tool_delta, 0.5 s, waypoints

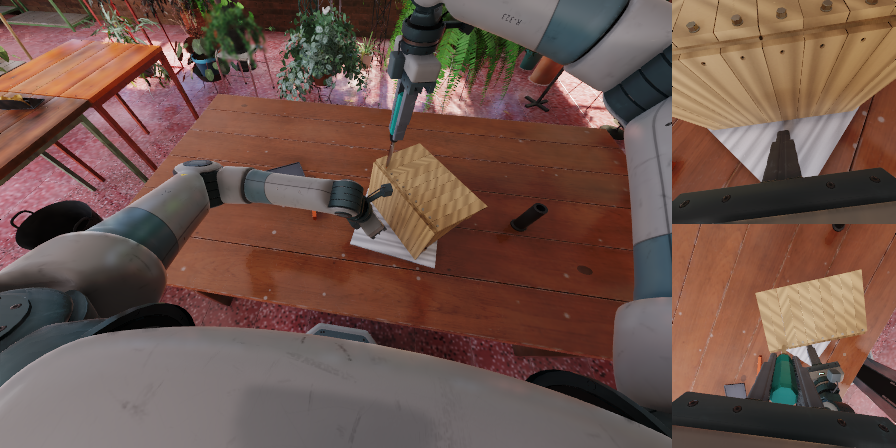R 147 339 480, 0 100 0, 12 0 -99, 28. L 141 616 372, 46 86 23, 46 -1 -89, 0. Base. Camera 639, 0 85 53, 100 0 0

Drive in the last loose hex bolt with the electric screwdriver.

R499498506500500500472 L493499509500498500500 B500500500
